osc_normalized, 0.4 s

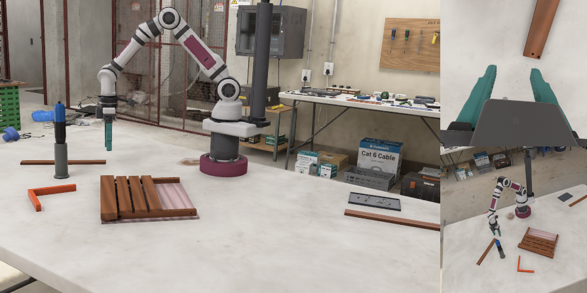R 235 -331 73, 0 0 -100, -60 -80 0, 46. Camera 1323 849 468, -81 -53 -24, -56 83 5

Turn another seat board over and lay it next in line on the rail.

[-0.055, -0.155, -0.184, 0.018, 0.004, -0.168, -0.14]
